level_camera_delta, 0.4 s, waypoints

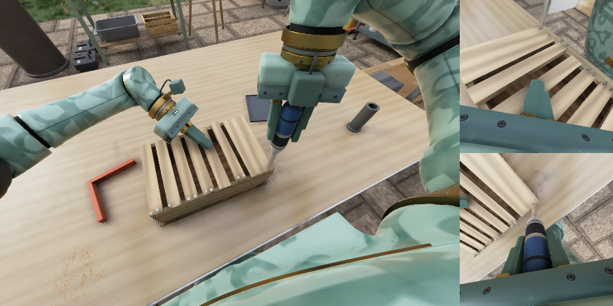R 95 230 193, -1 98 -20, 99 -1 -10, 32. L -62 359 263, 74 57 -36, -44 0 -90, 0. Base. Head -24 57. Camera 455, 0 84 55, 100 0 0

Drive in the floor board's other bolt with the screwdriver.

R487484492500500501490 L500505500500500501501 B500500500 E500500
